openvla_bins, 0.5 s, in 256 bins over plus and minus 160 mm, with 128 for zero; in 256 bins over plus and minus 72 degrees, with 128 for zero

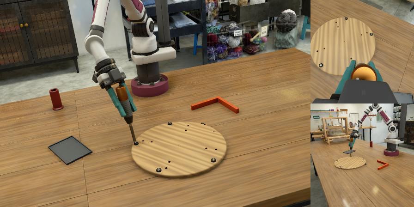R -88 22 1091, 46 89 -4, -76 36 -54, 32. Camera 634, -10 -89 -45

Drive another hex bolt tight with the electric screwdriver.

127 125 127 128 128 128 0
